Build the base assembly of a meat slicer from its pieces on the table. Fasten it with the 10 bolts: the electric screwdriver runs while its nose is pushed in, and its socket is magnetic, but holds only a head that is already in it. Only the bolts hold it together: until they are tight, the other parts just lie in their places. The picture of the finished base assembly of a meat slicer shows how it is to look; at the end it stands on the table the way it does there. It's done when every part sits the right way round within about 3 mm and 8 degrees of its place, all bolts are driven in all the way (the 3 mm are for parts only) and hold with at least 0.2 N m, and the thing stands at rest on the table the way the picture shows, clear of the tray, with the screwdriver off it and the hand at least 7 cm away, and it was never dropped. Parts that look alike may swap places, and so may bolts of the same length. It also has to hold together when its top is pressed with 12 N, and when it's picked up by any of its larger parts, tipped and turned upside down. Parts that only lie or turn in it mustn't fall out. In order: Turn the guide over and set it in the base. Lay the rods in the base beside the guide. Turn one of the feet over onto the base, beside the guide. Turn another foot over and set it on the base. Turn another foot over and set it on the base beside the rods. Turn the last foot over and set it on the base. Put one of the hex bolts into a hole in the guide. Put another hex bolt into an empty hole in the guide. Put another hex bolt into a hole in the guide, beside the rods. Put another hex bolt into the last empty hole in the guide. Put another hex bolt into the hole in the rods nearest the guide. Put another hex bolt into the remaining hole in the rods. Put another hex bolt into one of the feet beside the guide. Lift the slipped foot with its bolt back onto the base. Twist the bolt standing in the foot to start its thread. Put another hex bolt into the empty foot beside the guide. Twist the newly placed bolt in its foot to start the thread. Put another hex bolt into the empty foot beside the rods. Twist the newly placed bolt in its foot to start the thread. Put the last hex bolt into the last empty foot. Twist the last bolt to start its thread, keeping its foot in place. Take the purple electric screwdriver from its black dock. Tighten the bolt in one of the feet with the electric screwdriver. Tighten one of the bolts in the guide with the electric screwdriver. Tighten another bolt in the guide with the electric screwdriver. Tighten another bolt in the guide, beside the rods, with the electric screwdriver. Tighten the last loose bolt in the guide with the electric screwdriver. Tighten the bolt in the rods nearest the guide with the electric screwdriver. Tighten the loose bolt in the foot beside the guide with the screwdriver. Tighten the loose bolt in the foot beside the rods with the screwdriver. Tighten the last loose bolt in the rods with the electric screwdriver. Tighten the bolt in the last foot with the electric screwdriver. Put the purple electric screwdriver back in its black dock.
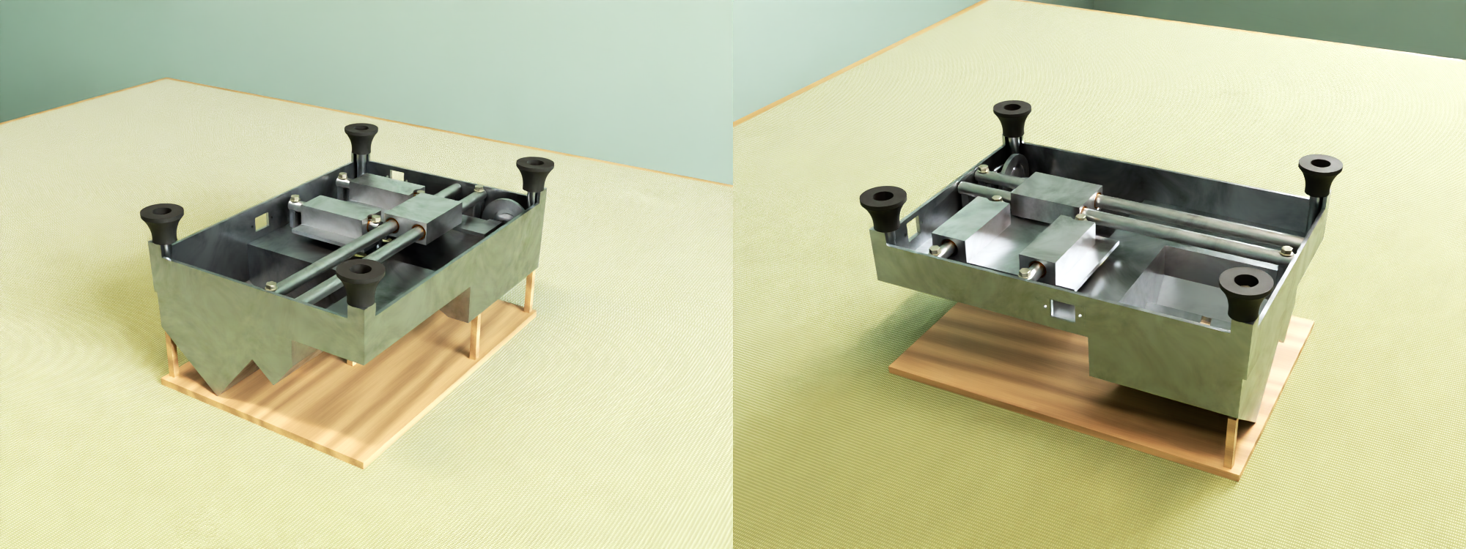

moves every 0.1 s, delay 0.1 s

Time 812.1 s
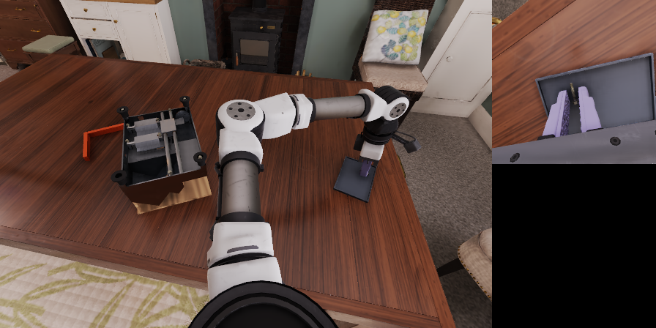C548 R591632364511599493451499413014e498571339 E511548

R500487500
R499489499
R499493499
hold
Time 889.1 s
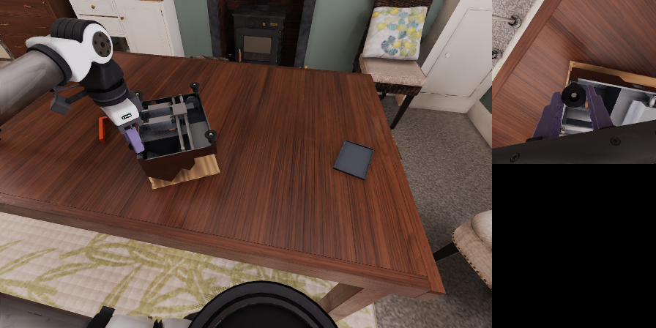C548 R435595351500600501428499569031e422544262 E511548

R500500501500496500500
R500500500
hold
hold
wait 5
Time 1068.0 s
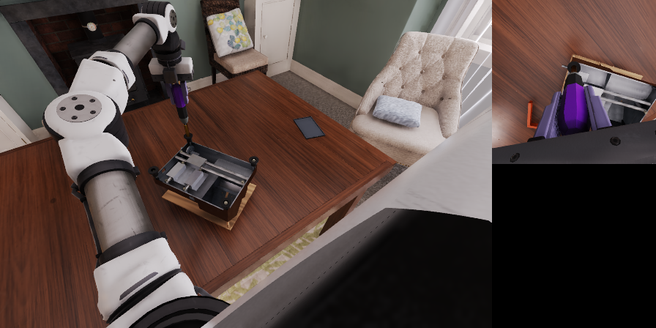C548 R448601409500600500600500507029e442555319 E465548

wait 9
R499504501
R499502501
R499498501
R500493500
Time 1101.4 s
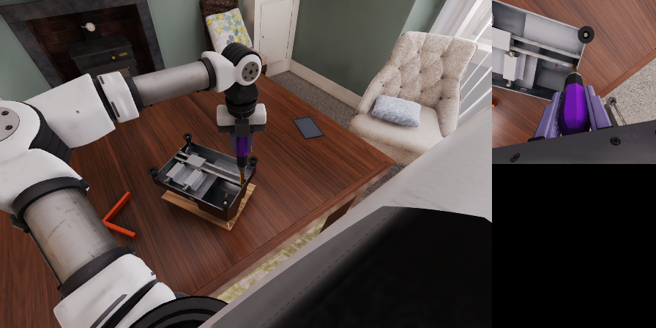C548 R498608362500600500600500507029e428551305 E465548

hold
hold
hold
hold
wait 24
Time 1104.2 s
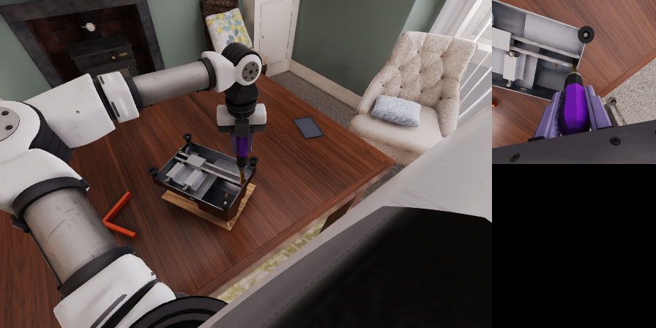C548 R498608362500600500600500507029e428551305 E465548

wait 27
R500503500
R500501500
R500497500
R500492500
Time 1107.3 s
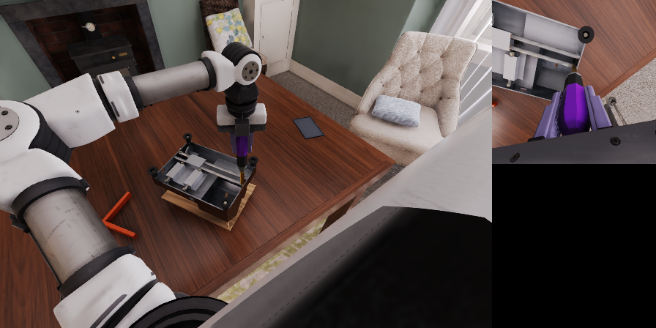C548 R498607362500600500600500507029e428550305 E465548

R499488499
R499483497
R496483490501500500500
R494485483502500500500
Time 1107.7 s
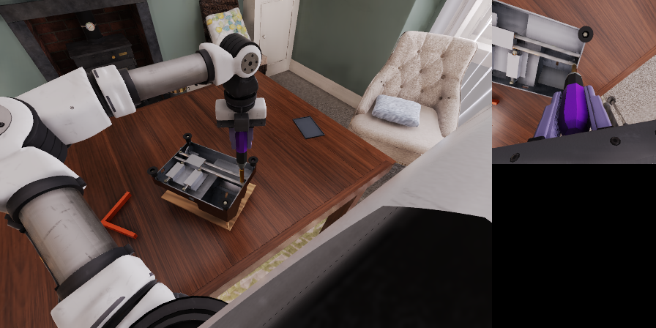C548 R497602360500600500600500507029e427547302 E465548

R490485473504500500500
R488486464505500500500
R487489459506500500500e477496463
R486493458505500501500
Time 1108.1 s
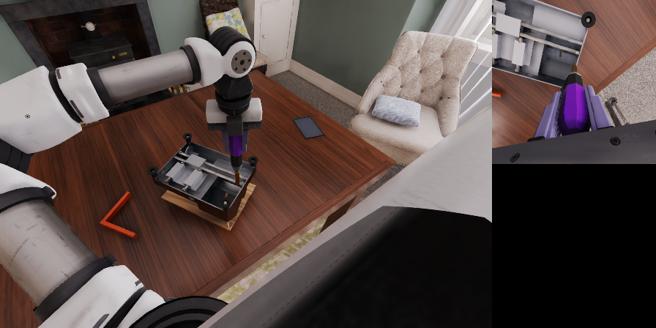C548 R493596346500600508600499507029e419544289 E465548

R487497461505500501500
R488499465504500500500
R491499475503500500500
R495500485
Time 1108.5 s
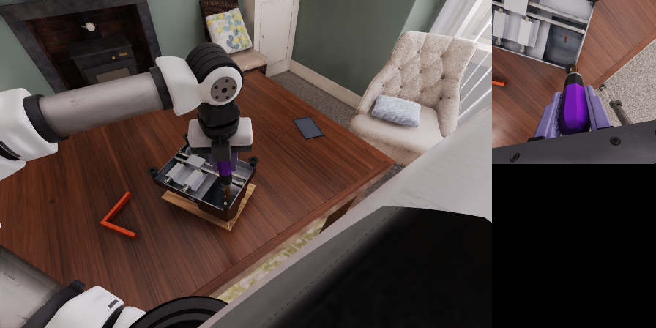C548 R488596332499599514600500506029e412545275 E465548

R498500494
R499500498500500500500
hold
hold
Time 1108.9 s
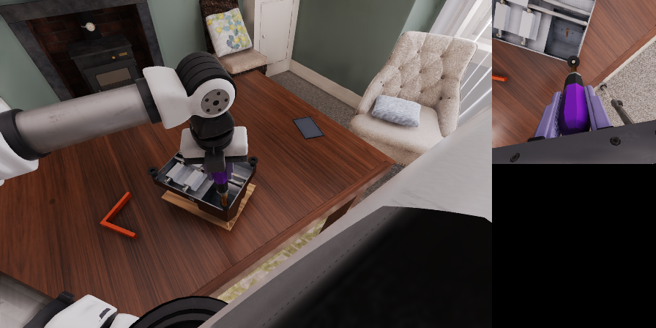C548 R487596330499599515600500506029e411545273 E465548

hold
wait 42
R500501502
R500502504
R500504505
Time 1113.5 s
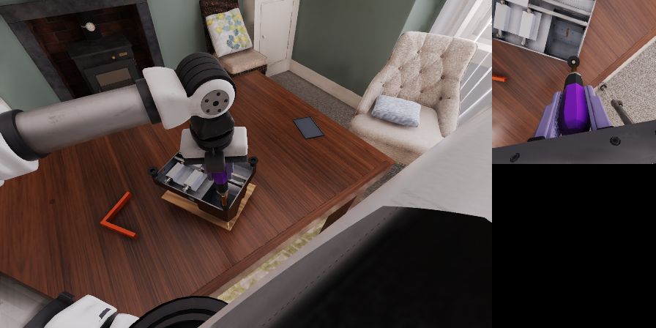C548 R487597330499599515600500506029e411545274 E465548

R500504505
R500503504
R500502502
R500502500
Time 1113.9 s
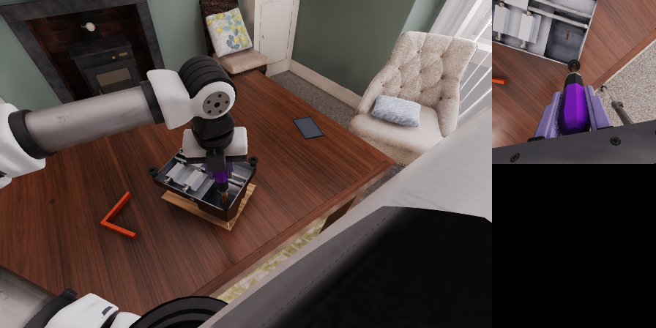C548 R487598332499599515600500506029e412546275 E465548

R500501501
R500501502
R500501503
R500500503
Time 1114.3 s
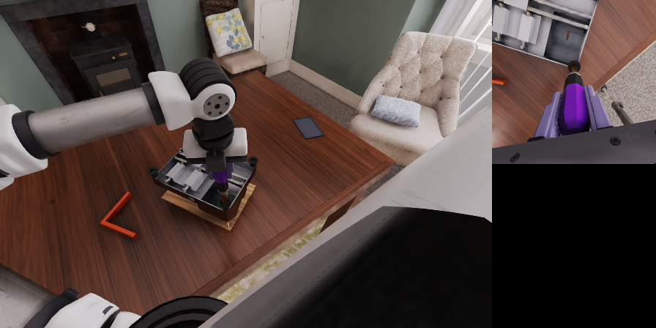C548 R487599333499599515600500506029e412546275 E465548

R500500504
R500500506499500500500
R500501508497500500500
R500501510495500499500
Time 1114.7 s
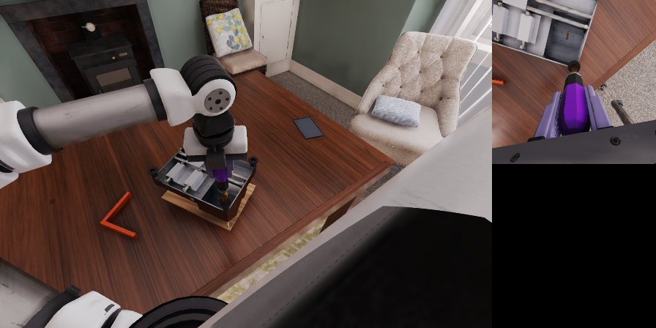C548 R487599334499599511600500507029e413546278 E465548

R499501510494500499500
R499501509494500499500
R499500507495500499500
R500499504
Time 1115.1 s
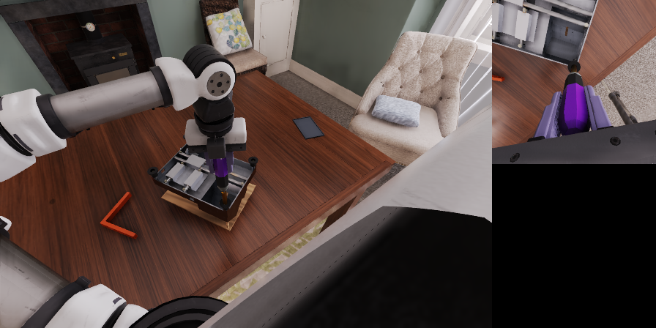C548 R487599338500600501600500507029e415546283 E465548

hold
hold
hold
hold
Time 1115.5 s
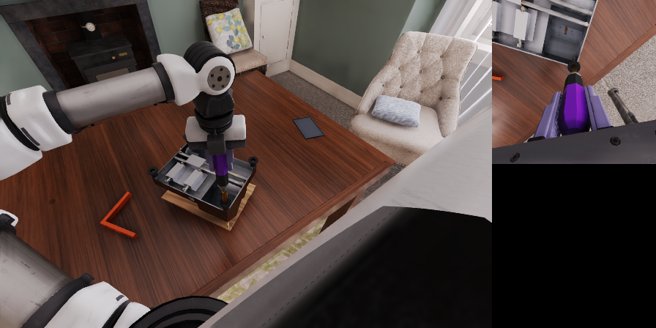C548 R487599338500600500600500507029e415546283 E465548

hold
hold
hold
hold
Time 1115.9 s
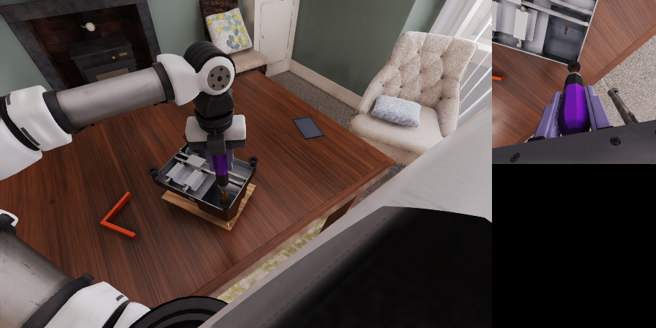C548 R487599338500600500600500507029e415546283 E465548

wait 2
R500500500
hold
R500501500
R500502501
R500503500
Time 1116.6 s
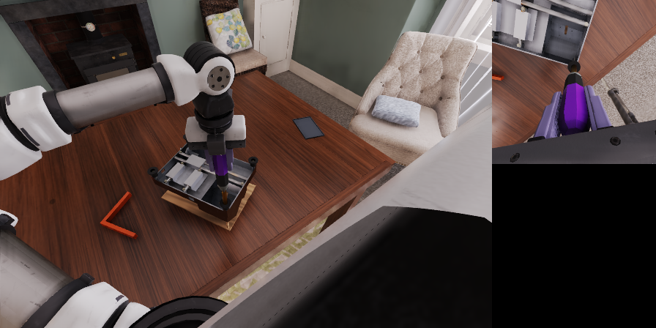C548 R487599338500600500600500507029e415547283 E465548

R500503500
R501504500
hold
R500504500
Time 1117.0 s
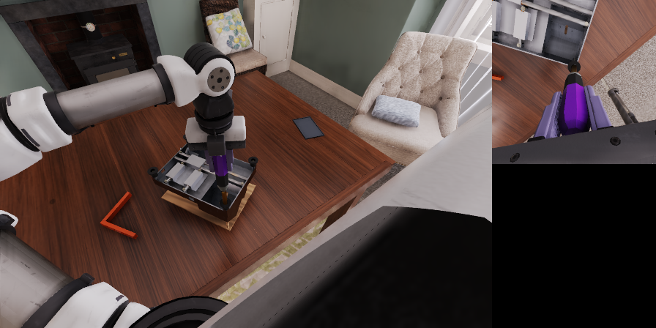C548 R487600338500600500600500507029e415547284 E465548

hold
R500504501
hold
hold
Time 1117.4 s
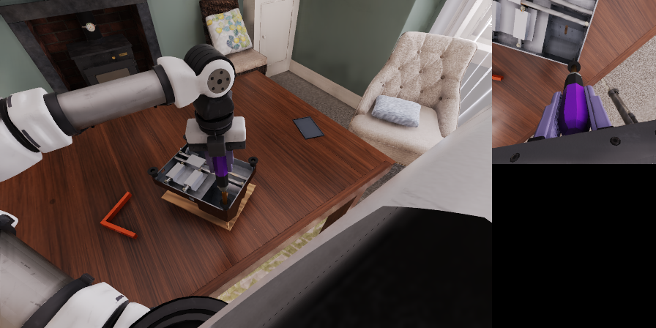C548 R487600338500600500600500507029e415547284 E465548

R500503500
hold
hold
hold
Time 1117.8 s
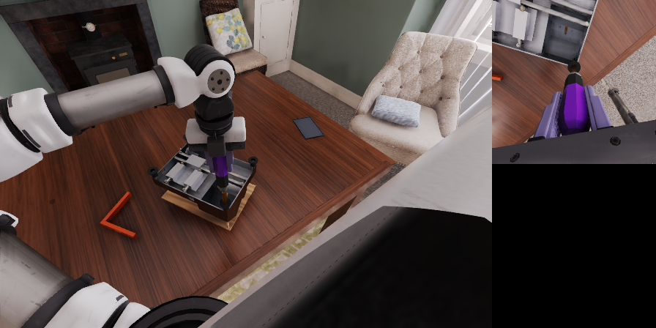C548 R486600338500600500600500507029e415547283 E465548

R500504501
hold
hold
hold
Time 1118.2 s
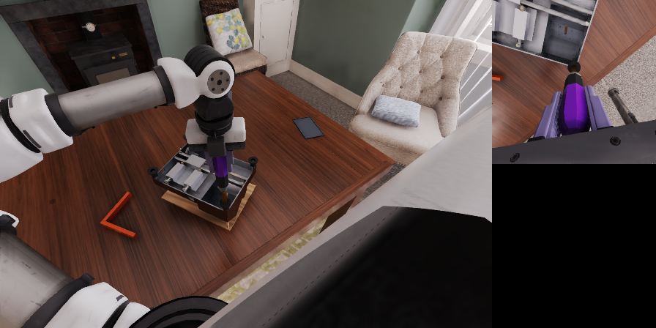C548 R486601338500600500600500507029e415547284 E465548

hold
hold
R500503501
hold
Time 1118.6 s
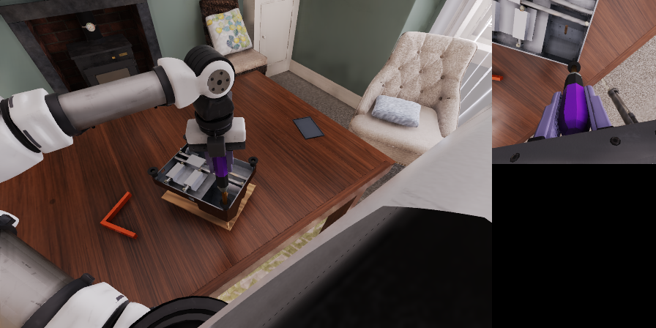C548 R486601338500600500600500507029e415547284 E465548

R500504501
R500504500
hold
hold
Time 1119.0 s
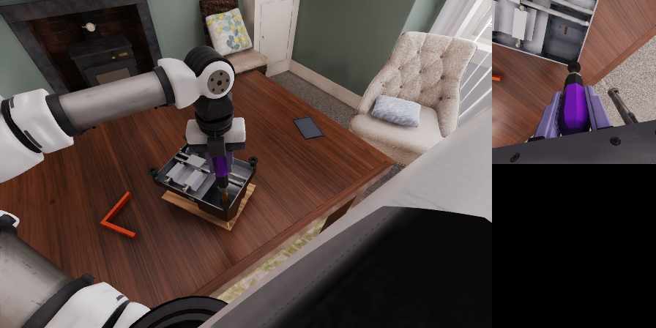C548 R486601338500600500600500507029e415547283 E465548

R500504501
hold
hold
hold
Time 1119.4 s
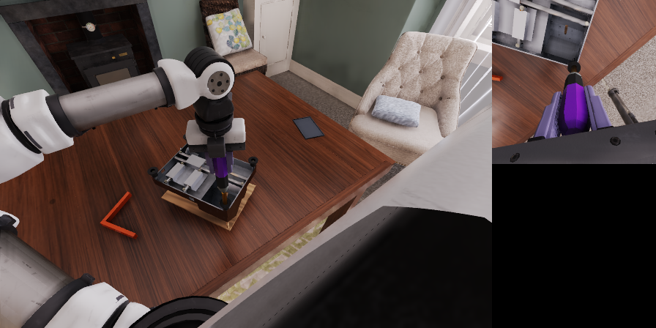C548 R486601339500600500600500507029e415547284 E465548

R501504500
hold
hold
hold
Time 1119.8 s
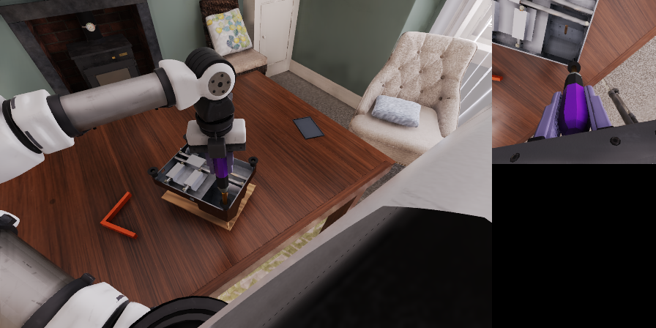C548 R487602338500600500600500507029e415547284 E465548

R500504500
hold
hold
R500504500
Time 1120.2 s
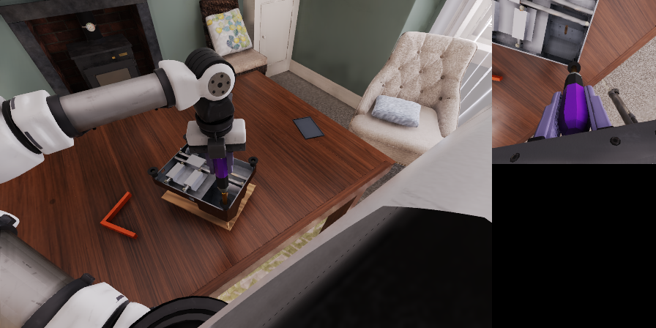C548 R486602338500600500600500507029e415547284 E465548

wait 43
E503500
E520500
E549500
E584500
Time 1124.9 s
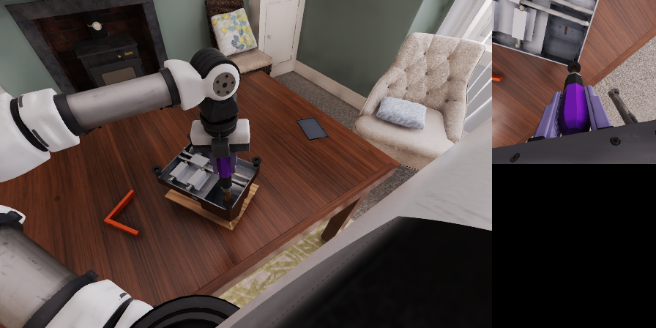C548 R494602339500600500600500500029e419547290 E469548

E613500
E630500
E632500
E618500
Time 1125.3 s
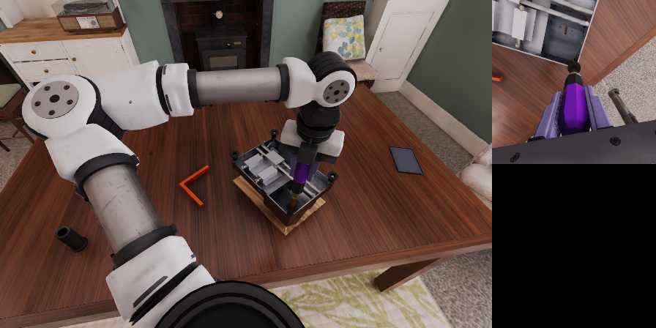C548 R547602329500600500587500451029e457547323 E498548

E590500
E554500
hold
hold
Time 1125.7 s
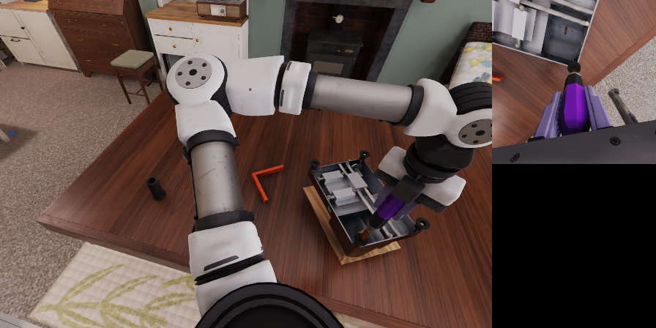C548 R575602311500600500568500427029e487547332 E516548

hold
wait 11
R500503500
R501501500
R501497500
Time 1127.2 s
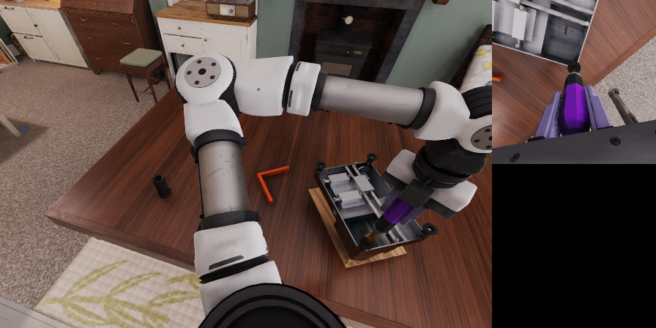C548 R576601310500600500567500426029e488547332 E517548

R500492500
R498488501
R496484502
R486488506
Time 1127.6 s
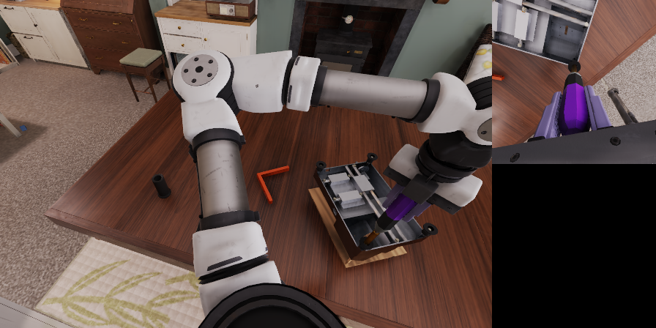C548 R575597310501600500567499426029e487546331 E517548

R475493510e475506495
R465499514
R459503516
R455505518
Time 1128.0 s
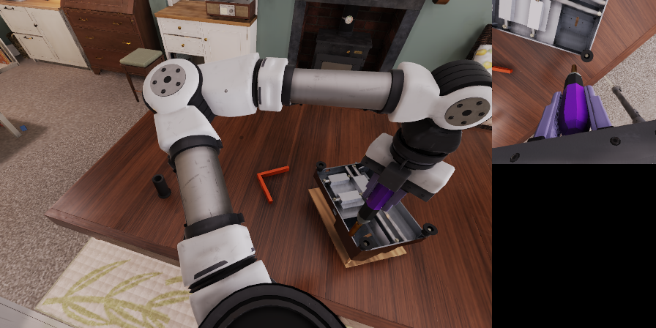C548 R559597317501600500567499426029e472550327 E517548

R454505518
R453505519
R453504520e458511473
R454504520e460501467
